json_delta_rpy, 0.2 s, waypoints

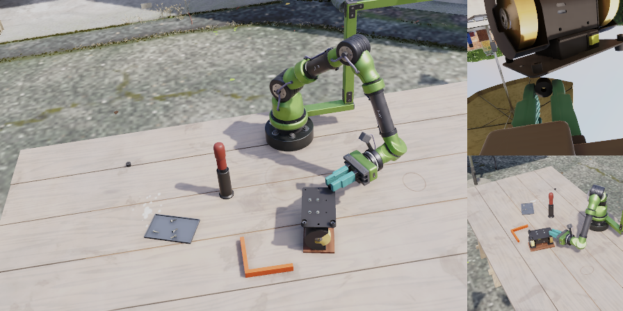R 402 50 129, 35 -93 -12, 93 36 0, 16. Camera 1516 -245 1210, -77 2 -64, 11 99 -11

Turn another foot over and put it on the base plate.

{"arm": {"position": {"x": -0.6, "y": 0.5, "z": -5.0}, "rotation": {"roll": 0.2, "pitch": 0.0, "yaw": 0.1}, "grip": 0.00}}
